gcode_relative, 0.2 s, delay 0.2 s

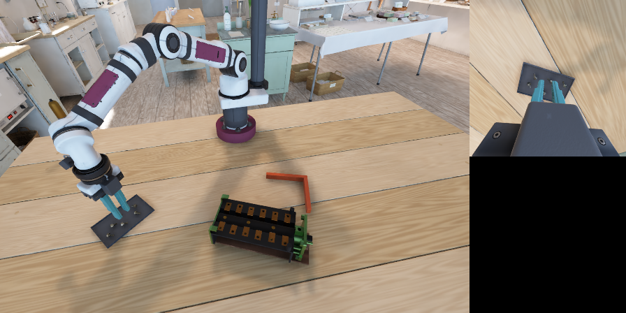R 384 -377 69, 0 -1 -100, 82 -58 1, 16. Camera 762 -117 539, -74 10 -66, 17 98 -4

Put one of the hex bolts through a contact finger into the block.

G91 G1 X-11.8 Y-11.1 Z-6.2 A-1.1 B0.5 C11.7 S15.7
